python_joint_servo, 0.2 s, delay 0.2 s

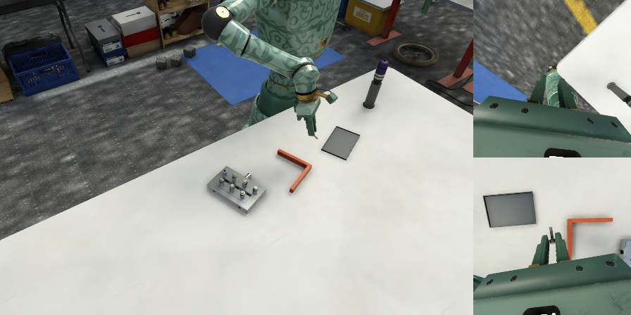R joints 26 90 -47 121 79 -60 39, 387 -427 119, 31 2 -95, 29 -95 8, 13. L joints 58 69 -39 119 138 -139 113, 400 361 267, 0 0 -100, 30 -95 0, 24. Torso joints 333. Base. Camera 758 -1227 911, -45 51 -74, 75 66 0
right.servo_j([0.453, 1.572, -0.814, 2.109, 1.382, -1.042, 0.674])
right.gripper.move(0.013)
left.servo_j([1.016, 1.202, -0.688, 2.071, 2.403, -2.422, 1.978])
left.gripper.move(0.024)
torso.move(0.333)
base.move(0.000, 0.000, 0.000)

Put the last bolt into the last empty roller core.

right.servo_j([0.453, 1.643, -0.778, 1.930, 1.747, -1.317, 0.392])
right.gripper.move(0.000)
left.servo_j([1.017, 1.201, -0.689, 2.071, 2.404, -2.423, 1.979])
